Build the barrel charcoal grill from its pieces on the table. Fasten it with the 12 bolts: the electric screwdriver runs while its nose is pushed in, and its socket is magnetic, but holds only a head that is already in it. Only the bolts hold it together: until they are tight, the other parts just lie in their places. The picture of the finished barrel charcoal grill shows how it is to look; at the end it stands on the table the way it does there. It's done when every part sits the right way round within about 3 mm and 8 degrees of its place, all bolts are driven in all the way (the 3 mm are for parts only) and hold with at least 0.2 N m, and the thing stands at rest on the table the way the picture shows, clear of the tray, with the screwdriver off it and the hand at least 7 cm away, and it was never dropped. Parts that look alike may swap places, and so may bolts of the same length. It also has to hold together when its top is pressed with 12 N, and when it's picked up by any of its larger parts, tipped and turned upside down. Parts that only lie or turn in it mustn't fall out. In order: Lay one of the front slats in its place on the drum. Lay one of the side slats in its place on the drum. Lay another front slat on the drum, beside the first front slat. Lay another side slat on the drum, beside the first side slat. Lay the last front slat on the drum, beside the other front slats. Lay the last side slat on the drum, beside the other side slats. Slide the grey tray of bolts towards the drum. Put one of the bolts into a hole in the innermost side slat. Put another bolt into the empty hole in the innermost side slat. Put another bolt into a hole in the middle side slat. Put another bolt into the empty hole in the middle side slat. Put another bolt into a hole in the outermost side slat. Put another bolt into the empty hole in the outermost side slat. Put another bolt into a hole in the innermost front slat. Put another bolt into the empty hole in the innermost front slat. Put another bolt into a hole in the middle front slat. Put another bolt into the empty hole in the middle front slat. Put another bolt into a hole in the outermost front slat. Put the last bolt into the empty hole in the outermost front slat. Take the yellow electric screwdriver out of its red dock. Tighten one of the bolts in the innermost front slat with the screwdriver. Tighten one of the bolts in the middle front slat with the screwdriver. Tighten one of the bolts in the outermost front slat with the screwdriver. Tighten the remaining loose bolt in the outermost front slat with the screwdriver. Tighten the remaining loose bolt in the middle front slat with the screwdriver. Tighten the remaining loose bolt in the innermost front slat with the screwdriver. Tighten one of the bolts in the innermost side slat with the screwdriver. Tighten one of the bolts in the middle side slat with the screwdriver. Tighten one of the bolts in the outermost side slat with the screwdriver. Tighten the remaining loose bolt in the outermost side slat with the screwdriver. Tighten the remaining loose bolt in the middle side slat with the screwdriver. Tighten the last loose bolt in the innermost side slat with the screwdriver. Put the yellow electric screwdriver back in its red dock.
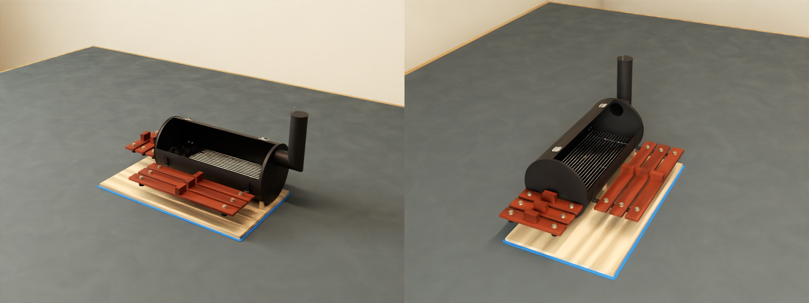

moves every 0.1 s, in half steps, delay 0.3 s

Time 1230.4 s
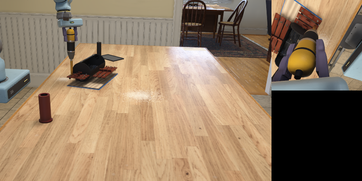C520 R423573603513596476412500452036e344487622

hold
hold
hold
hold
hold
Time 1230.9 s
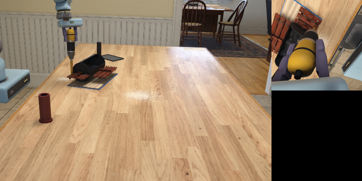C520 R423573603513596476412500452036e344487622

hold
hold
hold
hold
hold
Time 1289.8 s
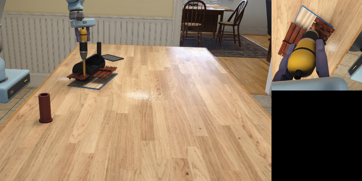C520 R438572599513596476412500452036e356491618

hold
hold
hold
hold
R502510500
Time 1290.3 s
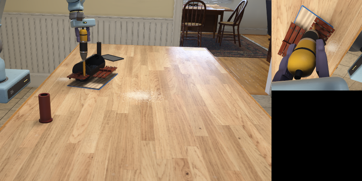C520 R438572599513596476412500452036e356491618

hold
hold
R500510500
hold
hold
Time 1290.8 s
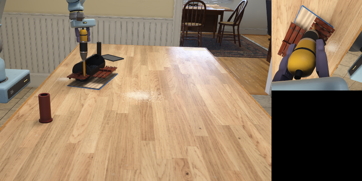C520 R438572599513596476412500452036e356491618

R502510500
hold
R502512500
hold
hold
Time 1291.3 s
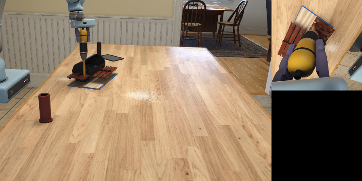C520 R437572599513596476412500452036e356491618

R502510500
hold
hold
hold
R500510500
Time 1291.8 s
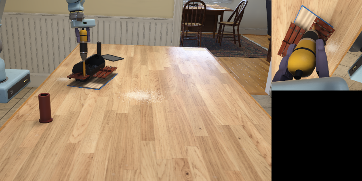C520 R438572599513596476412500452036e357491618

hold
hold
R502510500
hold
hold
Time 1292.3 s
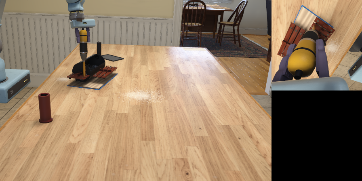C520 R437573599513596476412500452036e356491618

hold
hold
hold
R500510500
hold
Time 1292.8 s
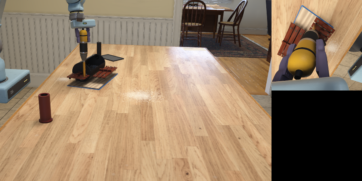C520 R438573599513596476412500452036e357491618

hold
hold
hold
hold
hold
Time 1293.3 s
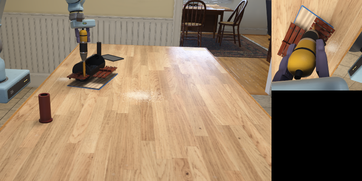C520 R437573599513596476412500452036e356491618

hold
hold
hold
hold
hold
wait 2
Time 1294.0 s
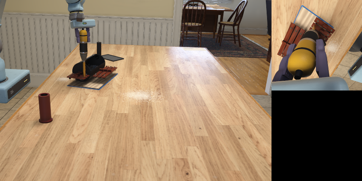C520 R437573599513596476412500452036e356491618

hold
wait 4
R502502500
R502494500
R500494500
R500498500500500500500
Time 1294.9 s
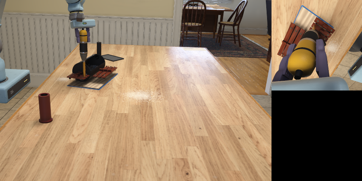C520 R437573599513596476412500452036e356491618

hold
hold
hold
hold
hold
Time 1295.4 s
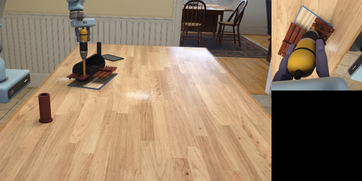C520 R438572599513596476412500452036e356491618

R500500500
R500504500
R500510500
R500512500
hold
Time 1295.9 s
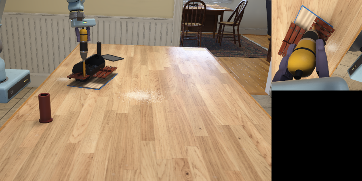C520 R438572599513596476412500452036e356491618

R500508500
R500510500
hold
hold
R500510500
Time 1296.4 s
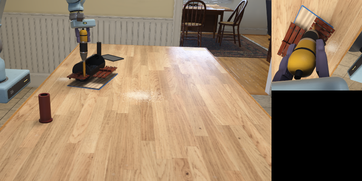C520 R438573599513596476412500452036e357491618

hold
R500512500
hold
hold
R502510500
hold
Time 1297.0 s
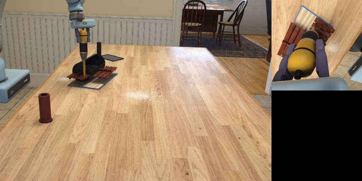C520 R438573599513596476412500452036e357491618

hold
R500512500
hold
hold
hold
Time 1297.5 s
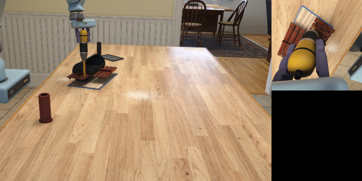C520 R438573599513596476412500452036e357491618

hold
hold
hold
hold
hold
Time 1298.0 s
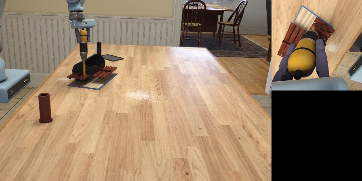C520 R438573599513596476412500452036e357491618

hold
hold
hold
hold
hold
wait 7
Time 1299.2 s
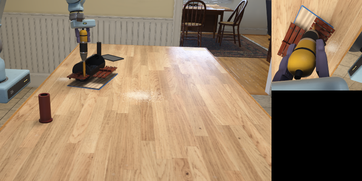C520 R438573599513596476412500452036e357491618

hold
hold
hold
hold
hold
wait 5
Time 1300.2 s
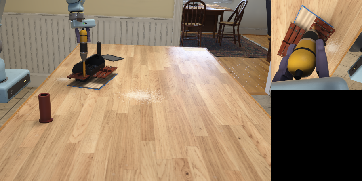C520 R438573599513596476412500452036e357491618

hold
hold
hold
hold
hold
hold
